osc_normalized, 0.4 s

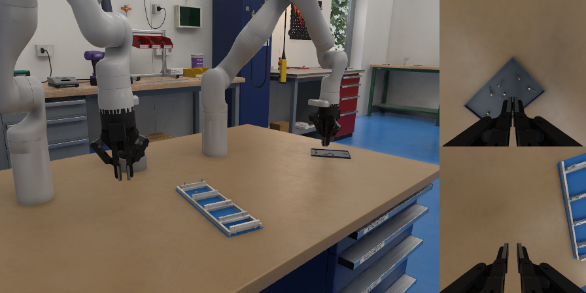R 348 -208 132, 0 5 -100, 53 85 4, 14. L 334 672 56, 0 -1 -100, -99 15 -1, 2. Camera 1093 -584 408, -71 65 -26, 67 74 1

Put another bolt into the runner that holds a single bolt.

[0.085, 0.253, 0.025, 0.136, -0.030, 0.398, 0.67, -0.029, -0.334, 0.276, -0.095, -0.023, -0.490, 0.98]
